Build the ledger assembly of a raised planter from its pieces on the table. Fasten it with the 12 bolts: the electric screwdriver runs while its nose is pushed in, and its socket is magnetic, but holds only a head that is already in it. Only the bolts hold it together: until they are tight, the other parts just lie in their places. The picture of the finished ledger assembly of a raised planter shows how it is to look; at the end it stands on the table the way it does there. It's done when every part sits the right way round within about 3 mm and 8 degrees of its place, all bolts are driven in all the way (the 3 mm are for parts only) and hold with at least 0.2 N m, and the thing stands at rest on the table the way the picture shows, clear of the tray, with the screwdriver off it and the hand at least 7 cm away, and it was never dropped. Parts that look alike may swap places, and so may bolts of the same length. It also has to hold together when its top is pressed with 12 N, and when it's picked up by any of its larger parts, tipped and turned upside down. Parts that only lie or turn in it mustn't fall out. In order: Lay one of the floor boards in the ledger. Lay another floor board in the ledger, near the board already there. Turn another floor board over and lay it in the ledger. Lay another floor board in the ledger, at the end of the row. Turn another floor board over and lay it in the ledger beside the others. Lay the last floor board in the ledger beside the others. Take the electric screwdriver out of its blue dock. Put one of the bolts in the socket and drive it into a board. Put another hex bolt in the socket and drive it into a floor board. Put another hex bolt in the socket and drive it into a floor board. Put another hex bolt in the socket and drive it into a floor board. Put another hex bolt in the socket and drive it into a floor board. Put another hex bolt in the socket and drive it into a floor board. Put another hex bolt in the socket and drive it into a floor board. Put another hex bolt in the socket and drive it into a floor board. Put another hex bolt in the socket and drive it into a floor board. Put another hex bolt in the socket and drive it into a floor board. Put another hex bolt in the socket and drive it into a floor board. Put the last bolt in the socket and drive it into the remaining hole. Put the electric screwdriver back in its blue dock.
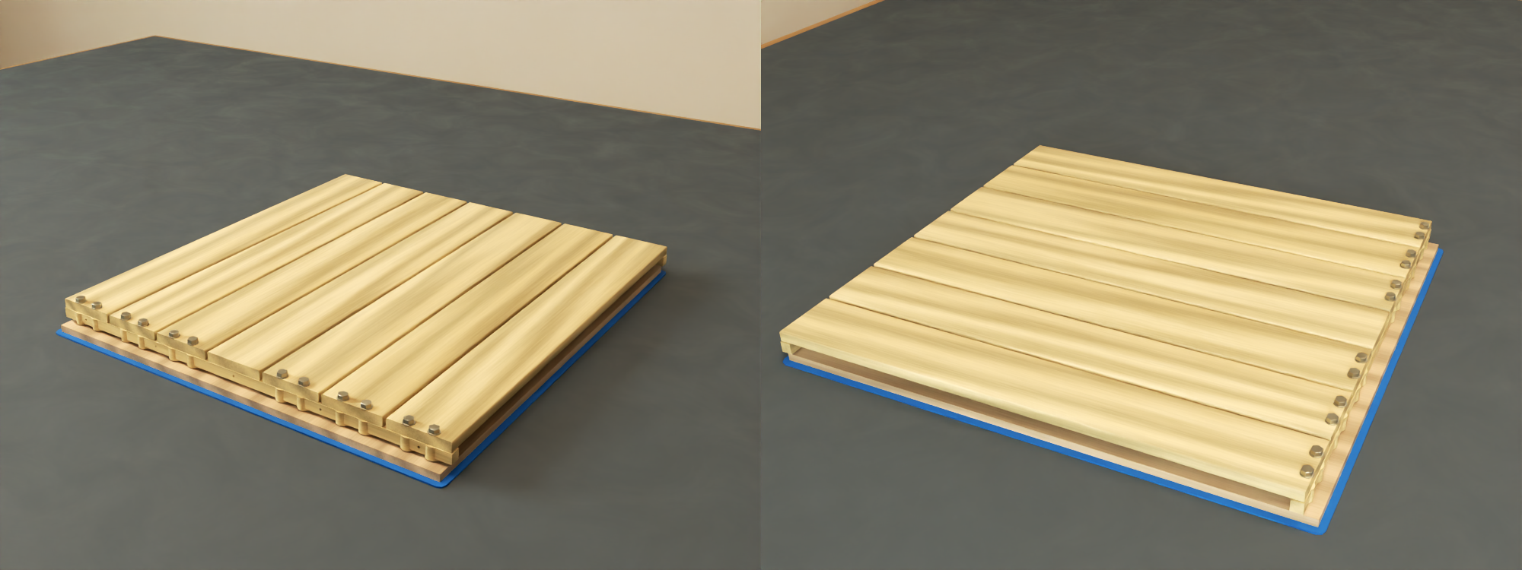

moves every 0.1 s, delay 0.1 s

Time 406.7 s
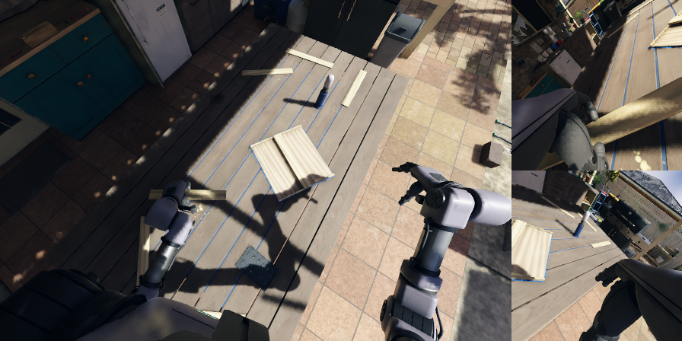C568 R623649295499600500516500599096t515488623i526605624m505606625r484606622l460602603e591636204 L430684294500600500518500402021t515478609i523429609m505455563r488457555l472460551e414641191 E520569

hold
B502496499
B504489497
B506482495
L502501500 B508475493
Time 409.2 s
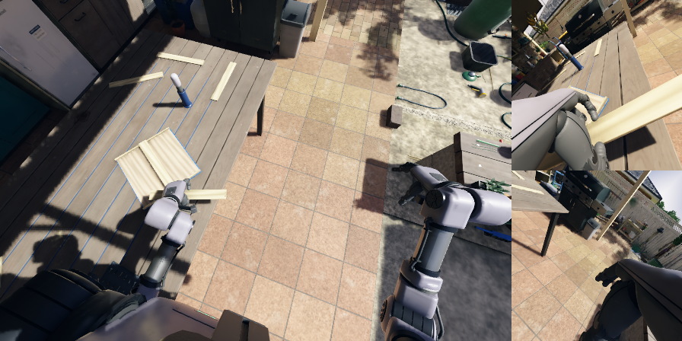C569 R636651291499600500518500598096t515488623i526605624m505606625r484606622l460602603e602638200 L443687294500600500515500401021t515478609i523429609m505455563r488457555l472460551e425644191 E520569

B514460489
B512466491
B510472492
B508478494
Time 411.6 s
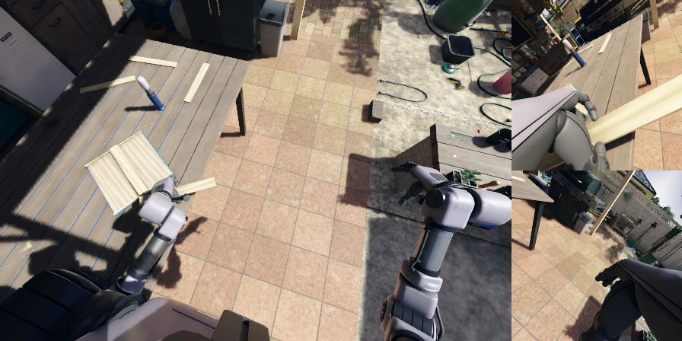C569 R622650295499600500515500599096t515488623i526605624m505606625r484606622l460602603e591637204 L418685296502600499546498411021t515478609i523429609m505455563r488457555l472460551e403641196 E520569

L475499507500482499500
L476499507500483499500
L476499507499483499500
L476499508499482499500
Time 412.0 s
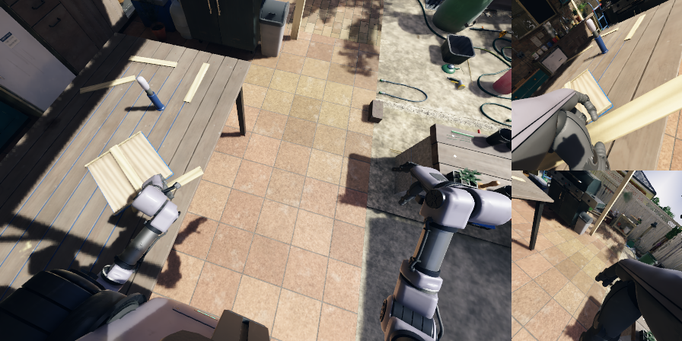C569 R623650295499600500515500599096t515488623i526605624m505606625r484606622l460602603e591637204 L406685299505600499571496429021t515478609i523429609m505455563r488457555l472460551e389636205 E520569

L476499508499482499500
L476500508499483498500
L475500508499483499500
L475499507499482499500
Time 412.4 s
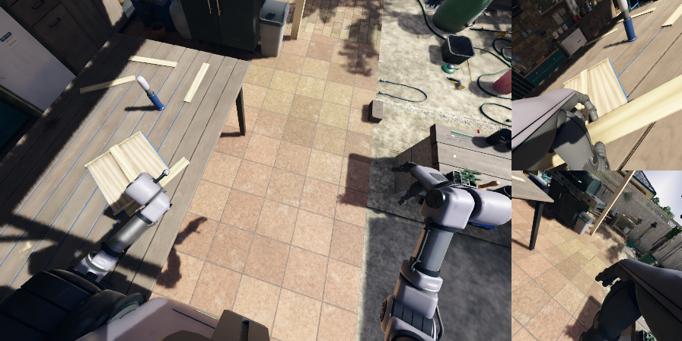C569 R627645295499600500516500599096t515488623i526605624m505606625r484606622l460602603e596632204 L401679303508600500585493448021t515478609i523429609m505455563r488457555l472460551e386626213 E520569

L476500507499483499500
L475500507499483499500
L475500507499482499500
L476500506499482499500
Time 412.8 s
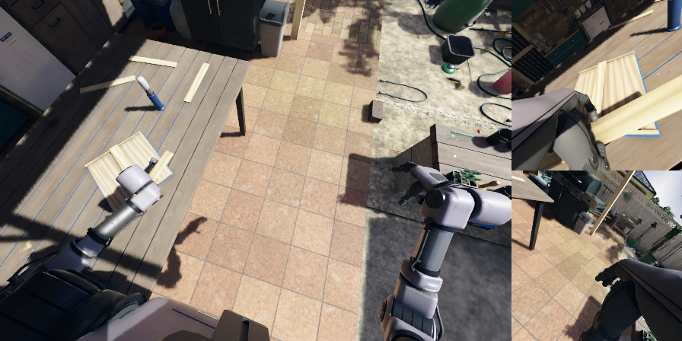C569 R622650295499600500515500599096t515488623i526605624m505606625r484606622l460602603e591637204 L384685306510600501597491477021t515478609i523429609m505455563r488457555l472460551e372623223 E520569

L476499506500483499500
L475499506500483499500
L475499507499482499500
L476499508499482498500
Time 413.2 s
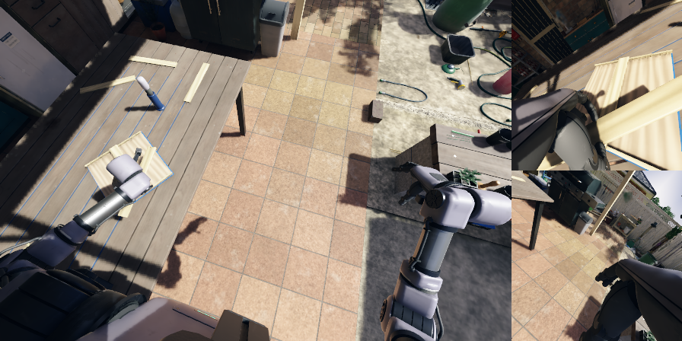C569 R622650295499600500515500599096t515488623i526605624m505606625r484606622l460602603e591637204 L374685308511599504599489500021t515478609i523429609m505455563r488457555l472460551e367617229 E520569

L476498508499483498500
L475498507499483499500
L476499506499483499500
L477500506499483499500
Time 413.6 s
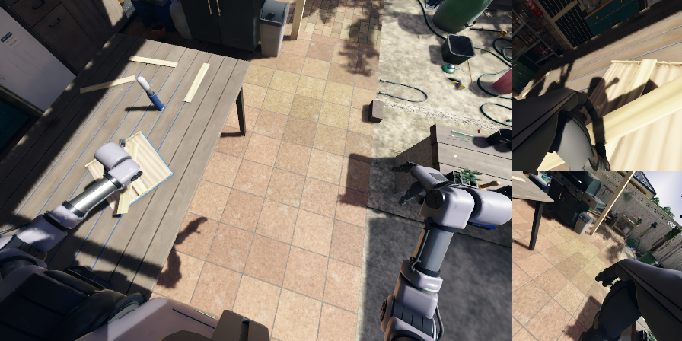C569 R622650295499600500515500599096t515488623i526605624m505606625r484606622l460602603e591637204 L364685311512599505595487527021t515478609i523429609m505455563r488457555l472460551e365612237 E520569

L476499506499483499500
L475499507500482499500
L475499507500482499500
L476500508499483499500
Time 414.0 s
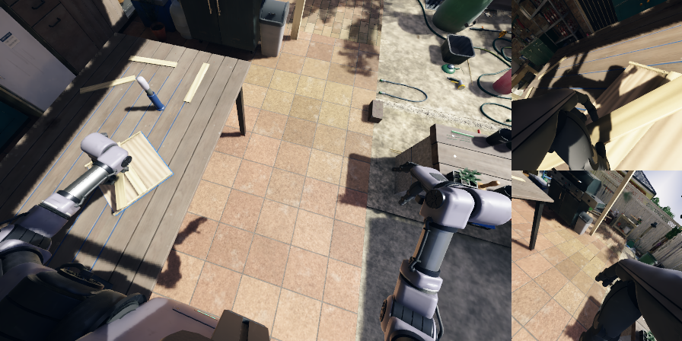C569 R622650295499600500515500599096t515488623i526605624m505606625r484606622l460602603e591637204 L353685314513599508584485552021t515478609i523429609m505455563r488457555l472460551e366611242 E520569

L476502509499483499500
L476507509500483499500
L478515507500485499500
L485522504499489500500
